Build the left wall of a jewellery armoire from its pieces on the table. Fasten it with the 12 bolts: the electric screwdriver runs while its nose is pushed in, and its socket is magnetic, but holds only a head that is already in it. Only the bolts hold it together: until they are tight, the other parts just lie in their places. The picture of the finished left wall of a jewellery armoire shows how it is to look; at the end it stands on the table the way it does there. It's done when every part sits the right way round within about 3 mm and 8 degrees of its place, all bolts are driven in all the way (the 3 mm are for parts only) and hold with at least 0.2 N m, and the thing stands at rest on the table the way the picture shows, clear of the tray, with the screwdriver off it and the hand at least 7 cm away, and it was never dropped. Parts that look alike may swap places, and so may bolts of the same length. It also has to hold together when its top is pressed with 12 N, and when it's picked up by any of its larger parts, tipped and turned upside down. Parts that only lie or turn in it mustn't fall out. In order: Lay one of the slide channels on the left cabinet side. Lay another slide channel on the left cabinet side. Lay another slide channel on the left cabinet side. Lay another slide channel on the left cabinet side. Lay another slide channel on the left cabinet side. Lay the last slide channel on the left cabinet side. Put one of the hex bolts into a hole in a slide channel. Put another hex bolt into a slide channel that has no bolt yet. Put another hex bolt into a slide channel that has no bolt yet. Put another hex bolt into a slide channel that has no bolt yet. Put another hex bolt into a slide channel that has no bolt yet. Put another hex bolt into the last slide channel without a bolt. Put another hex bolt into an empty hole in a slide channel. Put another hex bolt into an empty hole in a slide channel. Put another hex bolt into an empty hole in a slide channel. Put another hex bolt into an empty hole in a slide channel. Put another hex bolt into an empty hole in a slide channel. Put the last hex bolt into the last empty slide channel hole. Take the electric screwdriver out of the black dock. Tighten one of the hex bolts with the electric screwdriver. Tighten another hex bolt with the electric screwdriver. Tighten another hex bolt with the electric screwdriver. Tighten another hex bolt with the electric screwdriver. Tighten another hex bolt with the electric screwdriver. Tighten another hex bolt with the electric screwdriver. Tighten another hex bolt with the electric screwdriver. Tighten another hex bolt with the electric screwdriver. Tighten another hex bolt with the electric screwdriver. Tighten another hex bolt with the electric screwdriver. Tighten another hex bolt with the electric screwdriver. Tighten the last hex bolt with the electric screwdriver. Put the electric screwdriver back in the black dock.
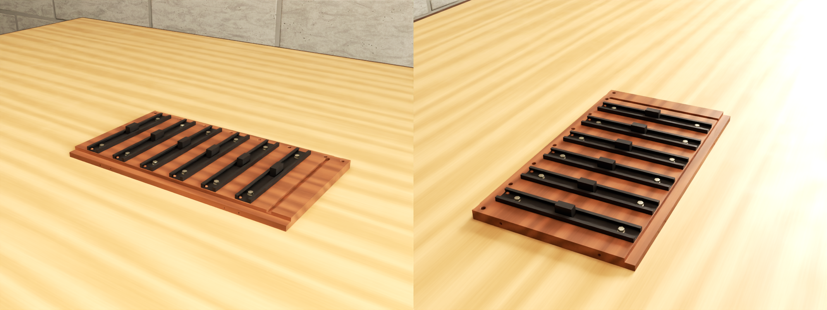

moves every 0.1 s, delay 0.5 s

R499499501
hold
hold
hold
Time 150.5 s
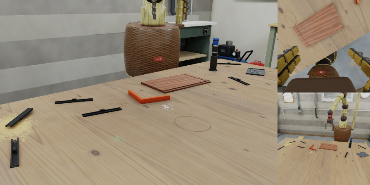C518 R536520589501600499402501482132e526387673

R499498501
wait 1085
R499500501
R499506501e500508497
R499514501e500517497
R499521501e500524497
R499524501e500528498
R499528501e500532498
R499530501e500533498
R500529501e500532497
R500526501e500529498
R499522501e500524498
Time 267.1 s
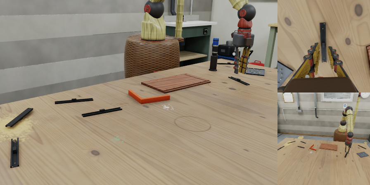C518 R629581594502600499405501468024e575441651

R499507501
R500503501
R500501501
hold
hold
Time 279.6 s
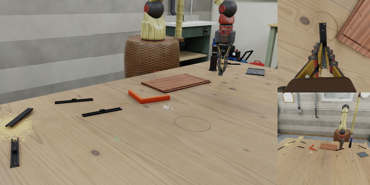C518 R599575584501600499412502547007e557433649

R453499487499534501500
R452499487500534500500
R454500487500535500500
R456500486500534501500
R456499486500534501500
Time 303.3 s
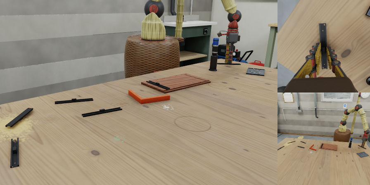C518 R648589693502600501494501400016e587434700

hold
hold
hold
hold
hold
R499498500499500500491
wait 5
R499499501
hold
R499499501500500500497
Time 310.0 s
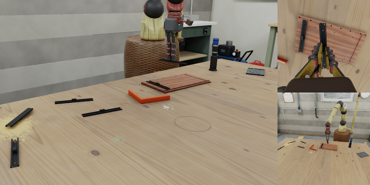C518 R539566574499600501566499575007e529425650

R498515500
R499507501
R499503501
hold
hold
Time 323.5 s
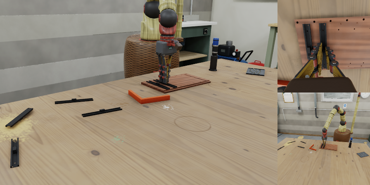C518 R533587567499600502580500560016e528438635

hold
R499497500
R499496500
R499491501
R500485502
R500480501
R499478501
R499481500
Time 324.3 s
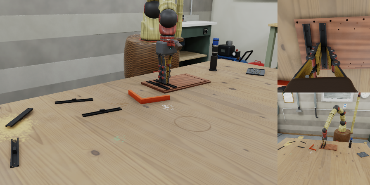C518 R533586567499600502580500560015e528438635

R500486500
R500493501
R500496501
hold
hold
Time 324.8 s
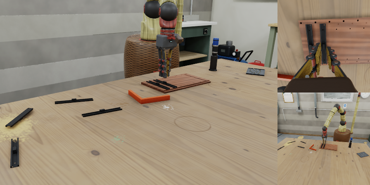C518 R533577567499600501580500560015e527433640

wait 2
B502497500
B505492500
B509485500
B512479500
B515473500
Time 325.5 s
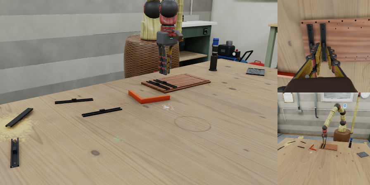C518 R533576568499600502580500560016e527432641

B519467500
R499498501 B522462500
B525457500
B528453500
B530449500
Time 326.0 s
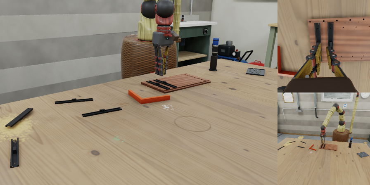C518 R525576561499600502580500560015e519432634

B532445500
B534442500
B535439500
B536437500
B537437500
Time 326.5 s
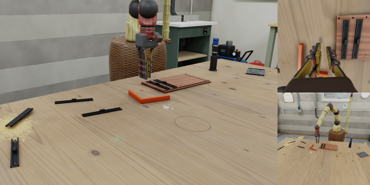C518 R505576543499600501580500560015e499432616

B538436500
B537436500
B537437500
B536438500
B535440500
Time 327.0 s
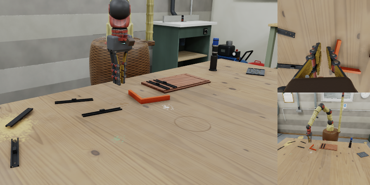C518 R476576519499600501580500560015e471432592

B533443500
B532446500
B530449500
B527453500
B524458500
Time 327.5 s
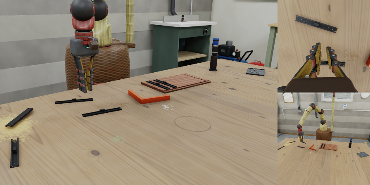C518 R447576493499600502580500560015e442432566

B521464500
B518469500
B515474500
B512480500
B508487500
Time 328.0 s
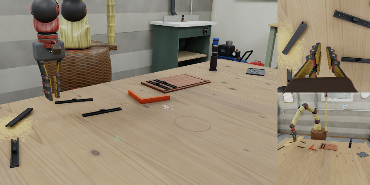C518 R424576473499600502580500560015e419432547

B504493500
R501498502499500500500
hold
hold
R500499500
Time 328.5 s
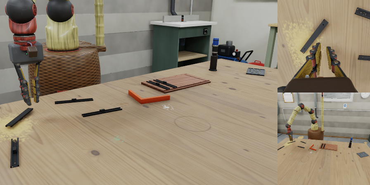C518 R413576464499600502580500560015e408432537

hold
hold
hold
hold
hold
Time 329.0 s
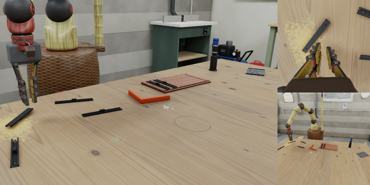C518 R413576463499600501580500560015e407432537

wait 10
R499498501500500500540
R499498501500497500540
R499498501500492500540
R498499501500484500540
R496499502500476500536
R494499502500469500500
R494498502500464499500
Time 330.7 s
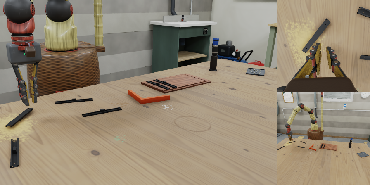C518 R413576463499600501579500562016e407432537

R494498502500462499500
R494497502500462500500
R494498502500462500500
R493498501500461500500
R493498501500461500500
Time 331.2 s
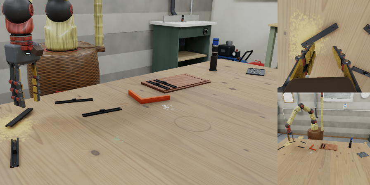C518 R410576464499600500542500591060e406432537

R494498501500462500500
R494498502500462500500
R494497502500462499500
R494497501500462499500
R494498501500461500500
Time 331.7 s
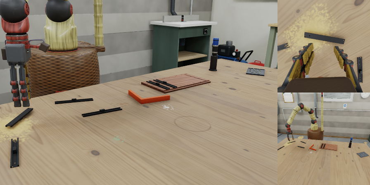C518 R407575464499600499472501596060e405431538

R494499502500462500500
R494500503500465500500
R495502502500471500500
R496504502500478500500
R498504501500487500500
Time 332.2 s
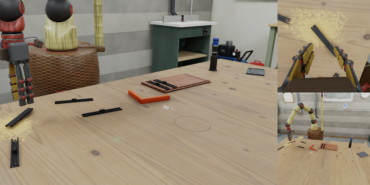C518 R403575464500600498416501554060e403431538

R499504501
R500502501500499500500
hold
hold
hold
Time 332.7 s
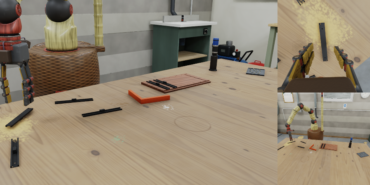C518 R401577464501600499400501510060e402432537

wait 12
R501501500
R502506500
R504512500
R506517500499500500500
R507518500
R505517500
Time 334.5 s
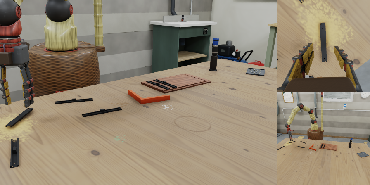C518 R401578464501600499400501509060e402432536

R503513500
R503509501
R504504501
R504500501
R504498500
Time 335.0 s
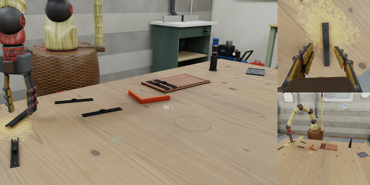C518 R404586463501600498400501509060e403437532

R503496500
R503496500
R502495500
R503495501
R503495501
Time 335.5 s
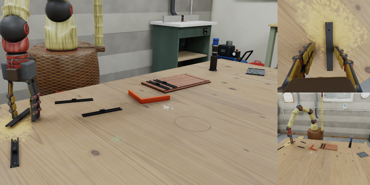C518 R406590463501600498400501509060e404439530

R502495501
R501495500
R499495501
R496494502
R493490502
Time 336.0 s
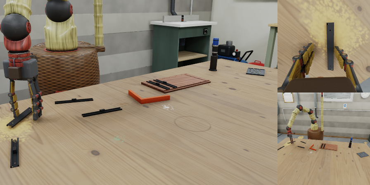C518 R408589463501600498400501509060e405438531

R491485502
R490483502
R491484501
R494489501
R497494501
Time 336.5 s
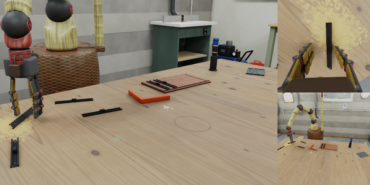C518 R407586463501600498400501509060e405436533

hold
hold
hold
hold
hold
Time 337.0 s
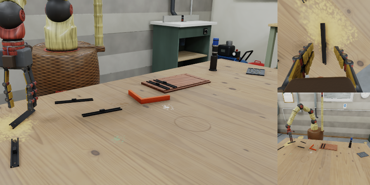C518 R403580464501600498400501509060e403433536

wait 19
R500499501
R503501504
R506504507
R510508511
R512512513
R509514511500501500500
R505514506
R504511502500500500500
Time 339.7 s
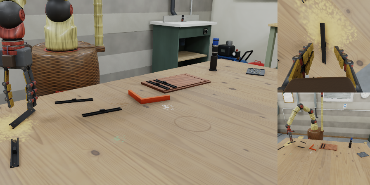C518 R404581464501600498400501509060e403433536

R504507501
R504501501
R505497501
R506494500
R506494500
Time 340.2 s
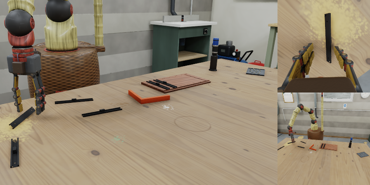C518 R409588469501600498400501510060e406436534

R506495500
R507496500
R508496500
R508494500500500500470
R503490498
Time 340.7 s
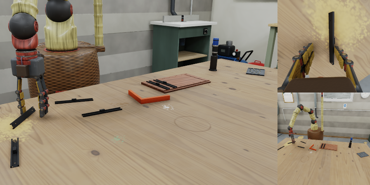C518 R411588468500600498400501509060e407436534

R498486496
R490485493
R483487491
R483490490
R487493493
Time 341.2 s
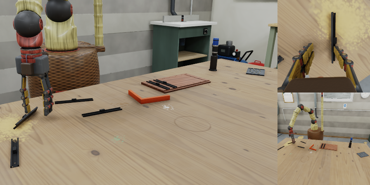C518 R416586468500600498400500509060e409435535

R493495496
hold
hold
hold
hold
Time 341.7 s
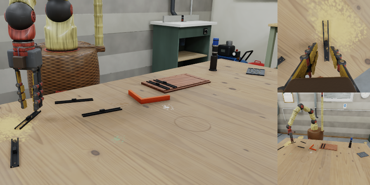C518 R410580464501600499400501509030e406433535

hold
hold
hold
hold
hold
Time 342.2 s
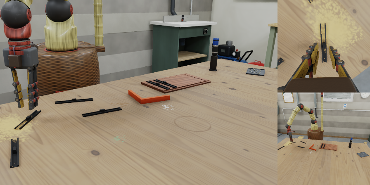C518 R409580463500600498400501509030e406433535

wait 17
R499498501500500500486
R499500501
R499502501
R500507501
R500511501
R500514501
R499513500
R499511500
R500508500
R500505501
R500503502
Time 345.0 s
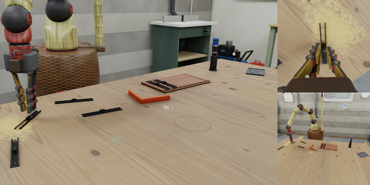C518 R409585463500600499400500509016e406436533

hold
hold
hold
hold
hold
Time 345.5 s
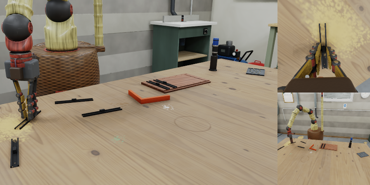C518 R408590463500600499400500509016e406439530

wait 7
R500499500500500500491
hold
hold
R499498501
hold
hold
R500498501500500500497
hold
hold
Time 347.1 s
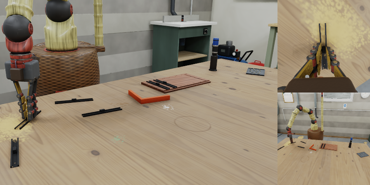C518 R409590463500600499400500509008e406439530

hold
hold
R500497501
R500495501
R500488501
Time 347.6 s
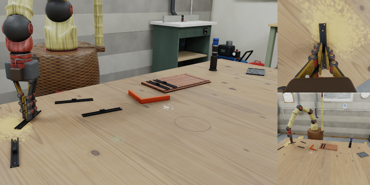C518 R409590463500600499400500509007e406439530

R500480501
R502474503499497500500
R507472506500494500500
R515477512500488500500
R524484518500481500500
R531492527501474500500
R535496530500470500500
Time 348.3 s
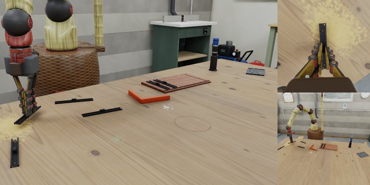C518 R409583463500600498400500508007e406435534

R537499532500468499500
R539498533501467499500
R538498533501467499500
R537499533501467499500
R537499533501467499500
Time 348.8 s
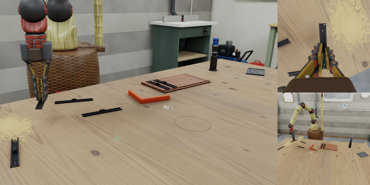C518 R423576474500600498405500470007e412428544

R538498532500468499500
R538498533500468499500
R538499532501467499500
R538499532501467499500
R537497531501467499500
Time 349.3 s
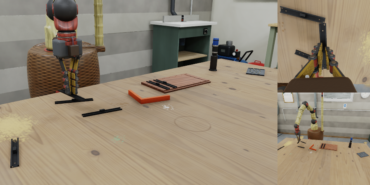C518 R444576491501600499439500421007e421424553

R537497532500467499500
R538497533501468499500
R539498533501468499500
R539499531501467499500
R538499532501467499500
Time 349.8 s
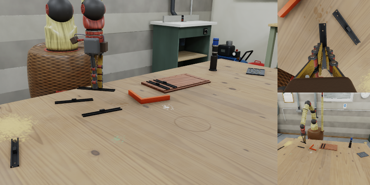C518 R465576508501600500495500400007e429423562

R538498532501467499500
R538498532501467499500
R539498532501467499500
R540498532501468499500
R540499532501468499500
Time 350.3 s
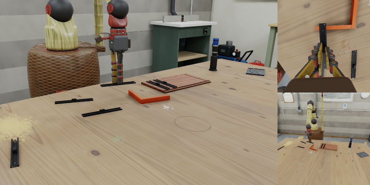C518 R485576526501600500553500415007e438423570

R540499532501467499500
R539499532501467499500
R538498532501467499500
R539498533501467499500
R540498532501468498500
